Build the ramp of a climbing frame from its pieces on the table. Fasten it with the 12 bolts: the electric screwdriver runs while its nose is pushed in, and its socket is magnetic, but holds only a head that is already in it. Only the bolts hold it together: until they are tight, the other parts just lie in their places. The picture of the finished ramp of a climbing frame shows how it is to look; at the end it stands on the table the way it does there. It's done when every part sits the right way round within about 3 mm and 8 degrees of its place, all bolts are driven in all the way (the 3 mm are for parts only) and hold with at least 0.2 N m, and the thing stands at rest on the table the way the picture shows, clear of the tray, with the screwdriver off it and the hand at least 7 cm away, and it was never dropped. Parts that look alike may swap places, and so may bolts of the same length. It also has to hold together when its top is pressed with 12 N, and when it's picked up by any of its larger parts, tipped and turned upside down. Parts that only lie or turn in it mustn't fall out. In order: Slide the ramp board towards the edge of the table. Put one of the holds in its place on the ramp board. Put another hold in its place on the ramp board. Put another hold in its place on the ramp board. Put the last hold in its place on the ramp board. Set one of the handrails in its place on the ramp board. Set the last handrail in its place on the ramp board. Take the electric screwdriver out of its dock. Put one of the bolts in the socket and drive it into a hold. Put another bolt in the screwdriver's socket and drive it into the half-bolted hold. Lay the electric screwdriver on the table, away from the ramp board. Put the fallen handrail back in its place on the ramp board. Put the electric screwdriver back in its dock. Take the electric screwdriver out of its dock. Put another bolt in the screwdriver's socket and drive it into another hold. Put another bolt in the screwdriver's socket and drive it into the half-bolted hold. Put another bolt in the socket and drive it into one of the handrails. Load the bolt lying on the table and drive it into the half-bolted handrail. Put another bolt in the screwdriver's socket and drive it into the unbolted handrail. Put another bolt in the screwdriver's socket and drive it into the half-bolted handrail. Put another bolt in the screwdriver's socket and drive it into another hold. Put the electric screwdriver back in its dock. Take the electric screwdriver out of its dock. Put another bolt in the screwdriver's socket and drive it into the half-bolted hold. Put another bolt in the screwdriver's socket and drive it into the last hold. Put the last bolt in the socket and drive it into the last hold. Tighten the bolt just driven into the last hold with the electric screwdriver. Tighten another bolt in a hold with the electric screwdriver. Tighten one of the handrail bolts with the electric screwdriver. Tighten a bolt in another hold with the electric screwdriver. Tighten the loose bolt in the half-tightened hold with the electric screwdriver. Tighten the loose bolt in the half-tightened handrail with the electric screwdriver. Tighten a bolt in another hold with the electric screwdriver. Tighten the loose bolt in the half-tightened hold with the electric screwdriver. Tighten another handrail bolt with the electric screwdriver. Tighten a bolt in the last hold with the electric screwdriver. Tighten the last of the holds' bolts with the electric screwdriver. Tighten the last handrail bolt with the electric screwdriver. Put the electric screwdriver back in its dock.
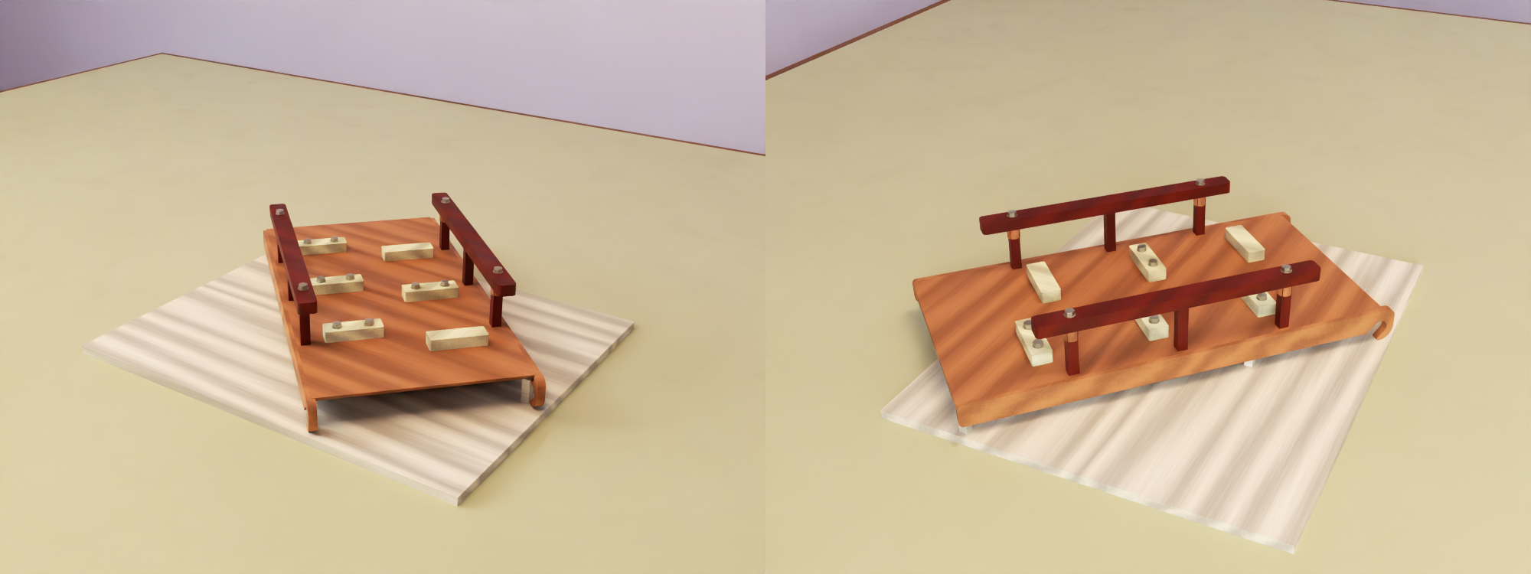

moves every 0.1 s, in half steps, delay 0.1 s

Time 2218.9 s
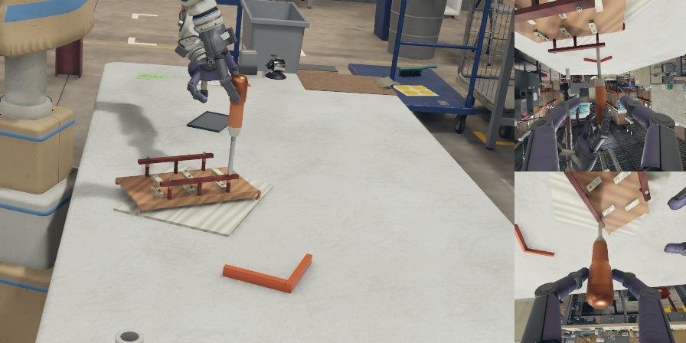C521 R500619678544590496513498599029t500477645i500522645e424546653 L491631707530531410595500532059t500538646i500462647e465584821

R496498501
hold
hold
hold
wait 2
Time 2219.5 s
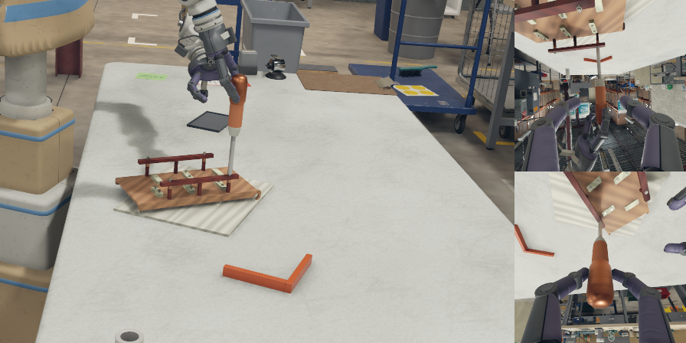C521 R500619678544590496513498599029t500477645i500522645e424546653 L491630707530531410595500532059t500538646i500462647e465583821

hold
hold
hold
hold
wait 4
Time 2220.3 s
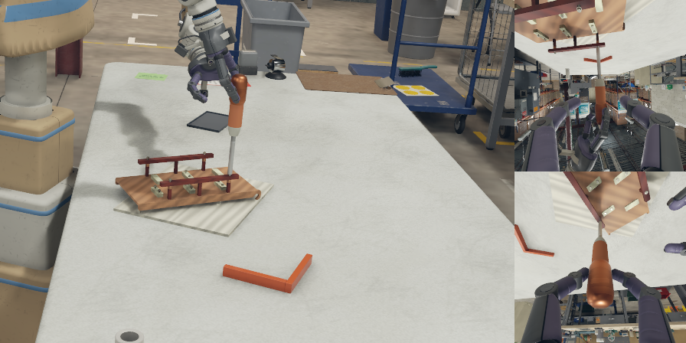C521 R500619678544590496513498599029t500477645i500522645e424546653 L491631707530531410595500532059t500538646i500462647e465583821

hold
hold
hold
hold
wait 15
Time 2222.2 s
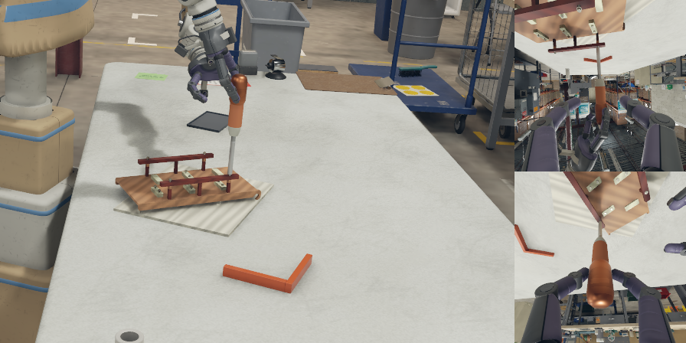C521 R500619678544590496513498599029t500477645i500522645e424546653 L491631707530531410595500532059t500538646i500462647e465583821

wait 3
Lt500497500i500503500
L499498494t500496499i500506499
Ri500468486 L502496487t500490498i500515497
L510496466t500499500i500501500
L517496442t500502501
